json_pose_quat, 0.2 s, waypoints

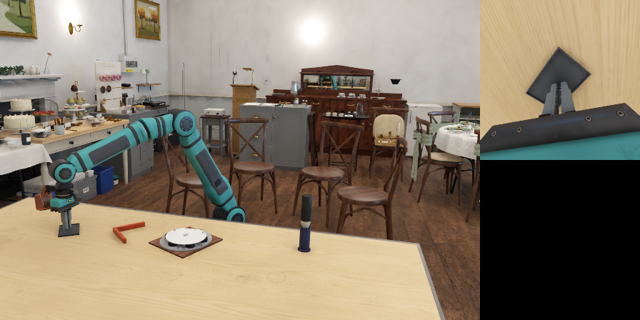R 443 -723 26, 0 1 -100, 88 -48 0, 6. Base. Camera 2099 -322 671, -96 17 -23, 18 98 2
{"arm": {"position": [0.443, -0.723, 0.026], "rotation": [0.001, -0.861, -0.508, -0.003], "gripper": 0.006}, "base": [0.000, 0.000, 0.000]}

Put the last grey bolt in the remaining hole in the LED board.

{"arm": {"position": [0.443, -0.722, 0.023], "rotation": [0.002, -0.893, -0.451, -0.003]}}
